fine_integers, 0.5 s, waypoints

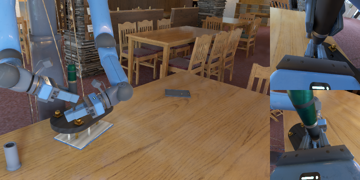R 528 -108 216, 11 88 -47, 99 -15 -4, 30. L 521 -127 139, -20 -93 -30, -98 20 4, 14. Base. Camera 1291 -403 573, -74 55 -38, 58 81 3
52788,-10797,21575,-16959,-14318,-9855,2996,52119,-12655,13873,12698,-15149,8913,1379,0,0,0

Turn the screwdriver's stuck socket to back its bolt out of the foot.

52759,-10832,21644,-16931,-14335,-9913,0,52156,-12661,13936,12684,-15165,8938,0,14,-8,-1
